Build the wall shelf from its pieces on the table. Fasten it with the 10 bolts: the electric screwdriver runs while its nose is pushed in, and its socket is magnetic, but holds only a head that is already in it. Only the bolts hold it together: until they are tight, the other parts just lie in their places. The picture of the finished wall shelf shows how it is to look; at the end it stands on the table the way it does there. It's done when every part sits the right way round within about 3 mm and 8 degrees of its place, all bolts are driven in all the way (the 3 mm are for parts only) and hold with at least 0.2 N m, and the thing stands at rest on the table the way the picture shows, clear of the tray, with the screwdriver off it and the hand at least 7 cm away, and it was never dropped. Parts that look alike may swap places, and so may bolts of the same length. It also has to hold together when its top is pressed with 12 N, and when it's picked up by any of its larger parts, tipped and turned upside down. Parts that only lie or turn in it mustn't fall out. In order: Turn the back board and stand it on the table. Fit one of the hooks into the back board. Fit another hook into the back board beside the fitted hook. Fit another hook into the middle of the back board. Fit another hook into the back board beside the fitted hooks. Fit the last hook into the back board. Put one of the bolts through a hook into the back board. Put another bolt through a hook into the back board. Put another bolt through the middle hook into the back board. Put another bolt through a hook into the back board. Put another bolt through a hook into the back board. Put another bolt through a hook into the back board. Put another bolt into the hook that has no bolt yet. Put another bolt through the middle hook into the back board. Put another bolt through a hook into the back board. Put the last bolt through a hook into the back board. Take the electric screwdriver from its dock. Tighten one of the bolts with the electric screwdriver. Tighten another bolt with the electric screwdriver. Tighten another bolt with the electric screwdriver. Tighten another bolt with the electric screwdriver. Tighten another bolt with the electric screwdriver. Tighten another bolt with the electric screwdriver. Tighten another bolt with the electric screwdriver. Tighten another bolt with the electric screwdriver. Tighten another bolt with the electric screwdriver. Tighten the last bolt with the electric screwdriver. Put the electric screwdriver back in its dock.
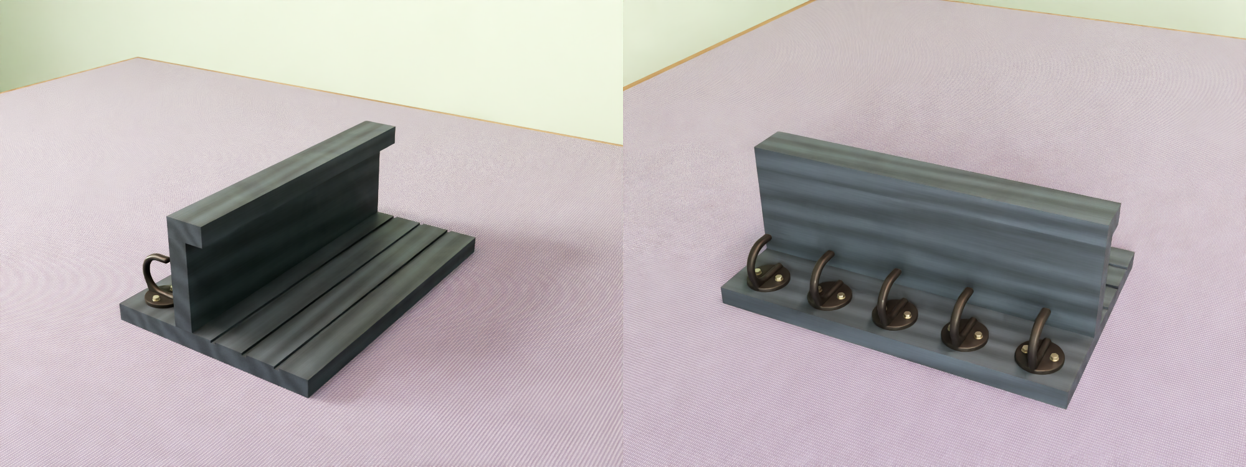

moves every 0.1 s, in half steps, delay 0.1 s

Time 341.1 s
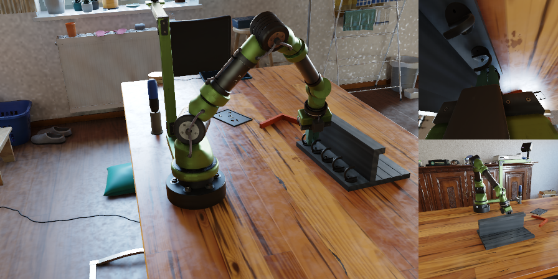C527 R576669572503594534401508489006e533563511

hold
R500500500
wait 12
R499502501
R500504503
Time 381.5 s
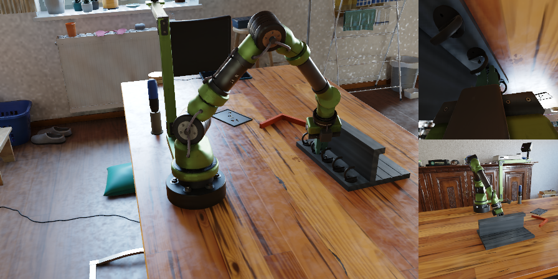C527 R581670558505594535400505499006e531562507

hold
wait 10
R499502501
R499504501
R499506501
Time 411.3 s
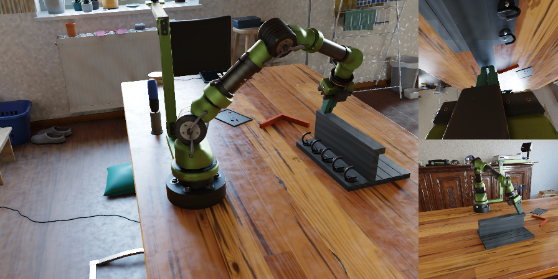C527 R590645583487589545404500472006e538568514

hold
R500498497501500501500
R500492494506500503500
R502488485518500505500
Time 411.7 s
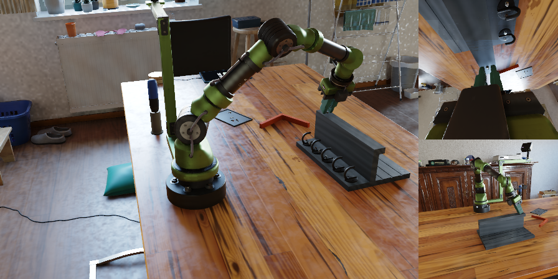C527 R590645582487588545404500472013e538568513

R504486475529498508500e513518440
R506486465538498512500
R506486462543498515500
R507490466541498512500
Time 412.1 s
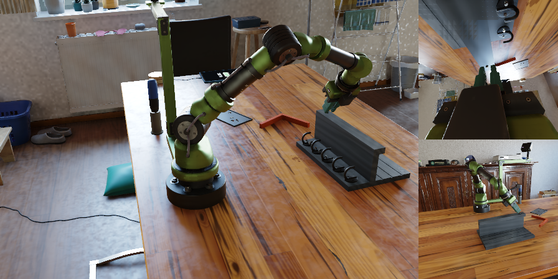C527 R590642578482577561404500471013e540571502

R505494473534498510500
R502498485520498507500
R500500494507500502500
R500500500
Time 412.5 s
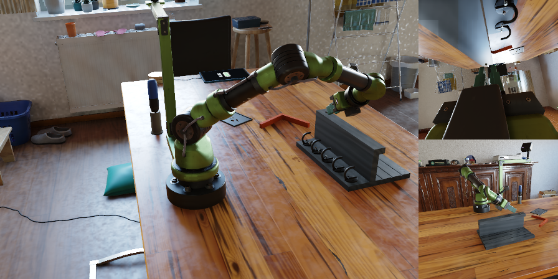C527 R591641572476559577405500470013e542579491

R500500500500500500500
hold
hold
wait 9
R498500507
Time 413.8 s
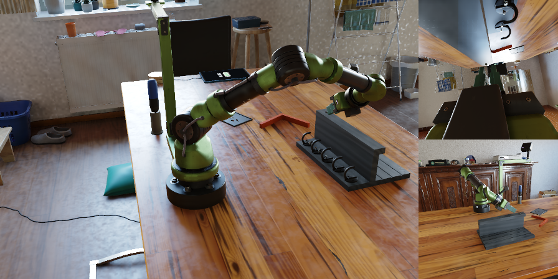C527 R591641572476559577405500470013e542579491

R496500517
R496502531
R494502541
R494504541
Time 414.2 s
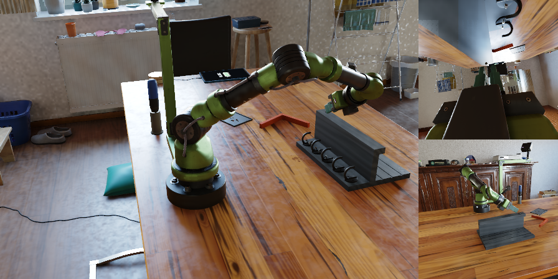C527 R591641577476559577405500470013e543579493

R496506531
R496510517
R500512506
R500512500
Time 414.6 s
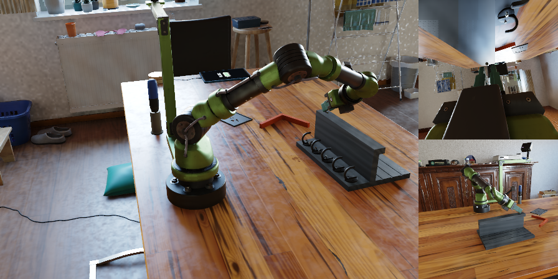C527 R590643582476559577405500470013e544579496

R500510500
hold
hold
R500500500500500500487
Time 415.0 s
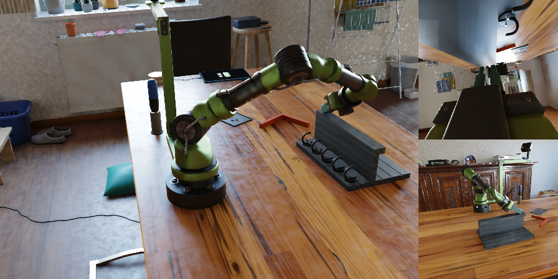C527 R590644582476559577405500470013e545580496

hold
hold
hold
hold
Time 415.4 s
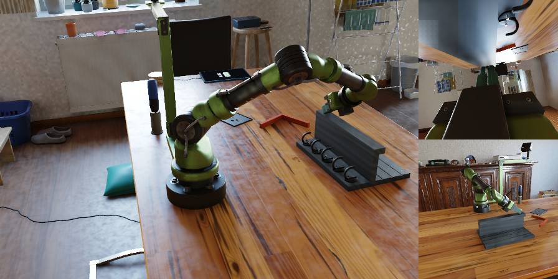C527 R590644582476559577405500470006e545580496

hold
hold
hold
hold
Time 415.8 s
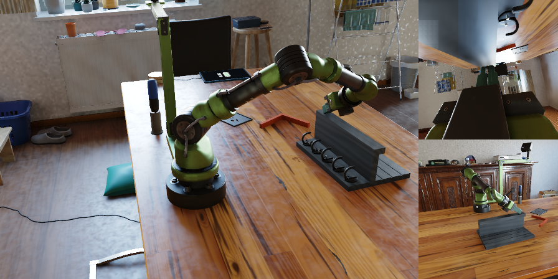C527 R590644582476559577405500470006e545580496

hold
hold
hold
hold
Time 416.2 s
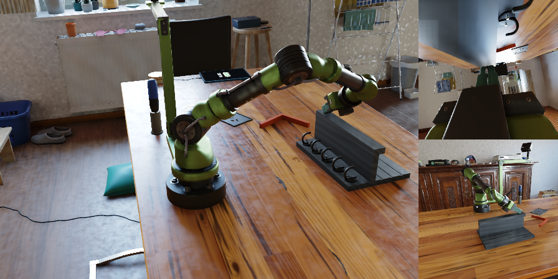C527 R590644582476559577405500470006e545580496

hold
hold
hold
hold
hold
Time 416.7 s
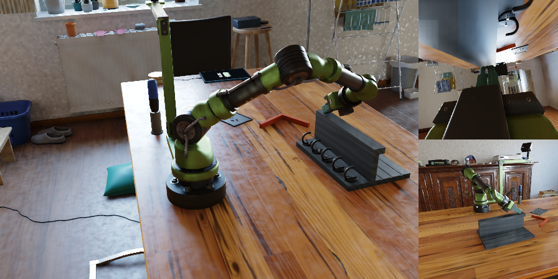C527 R590644582476559577405500470006e545580496

hold
hold
hold
hold
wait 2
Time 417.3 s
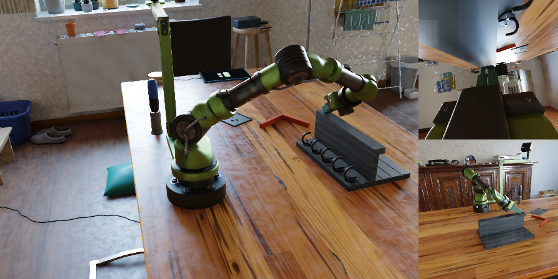C527 R590644582476559577405500470006e545580496

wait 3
R500492500
R500484497497500500500
R499474487489500494500
R496470471479498489500e466456507
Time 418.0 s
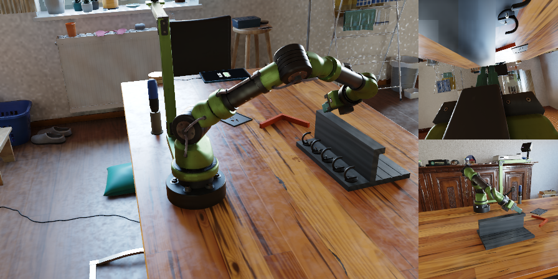C527 R590643582476559577405500470006e544579496

R491474449464498481500
R488488430452496474500
R485508416442496469500
R486526407436494469500
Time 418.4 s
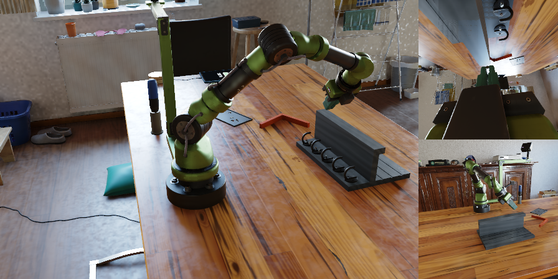C527 R588638572484579560405506468006e534566500

R487542406435494470500
R490554409435494470500
R492566418435494470500e475482544
R495572432438494473500
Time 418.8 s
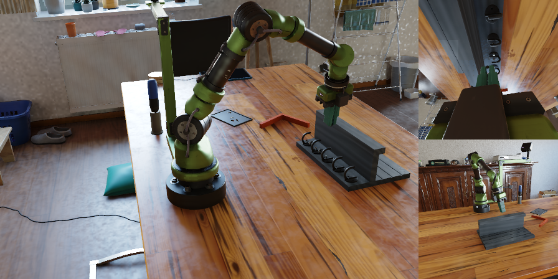C527 R585646552503598518409510461006e522556509

R499574449447494478500
R504570463460496483500
R508562473475498490500
R508554482487498495500
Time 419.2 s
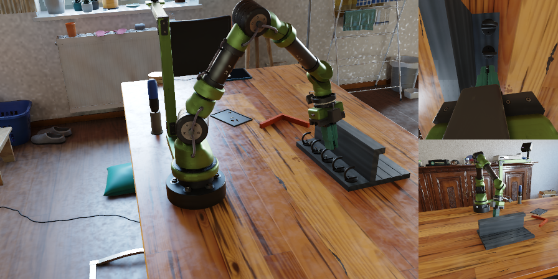C527 R586660540520596480412509454006e523557518

R509540489
R506526495
R503512497
hold
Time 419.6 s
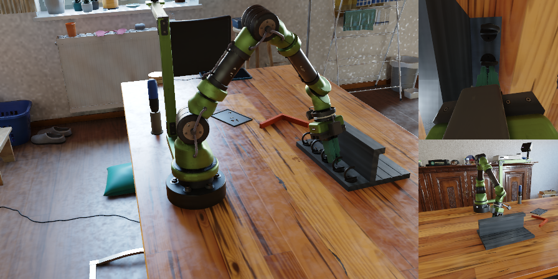C527 R587669538522594475412508452006e529560521

hold
R500500500
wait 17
R500502500
R500504500
R499504501
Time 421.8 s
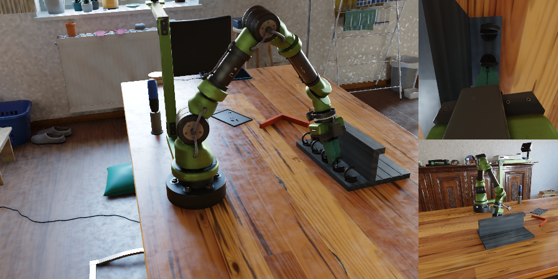C527 R587670538522594475412508452006e529560521

R499504501
R499504501
hold
hold
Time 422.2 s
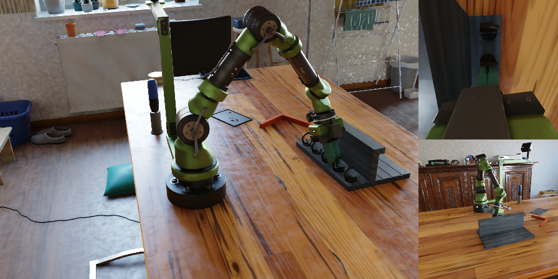C527 R587671538522594475412508452006e529561522

R500502500
hold
hold
R500502500
hold
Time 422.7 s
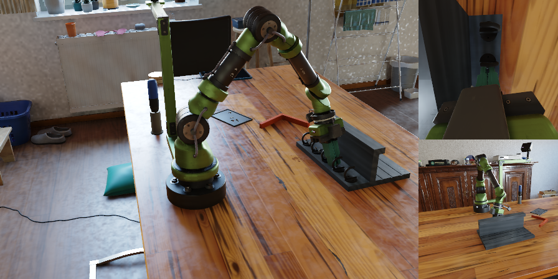C527 R587671538522594475413508452006e530561522

hold
hold
hold
hold
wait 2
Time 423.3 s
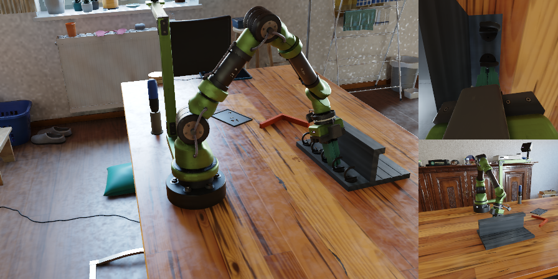C527 R587671538522594475412508452006e530561522

hold
hold
hold
hold
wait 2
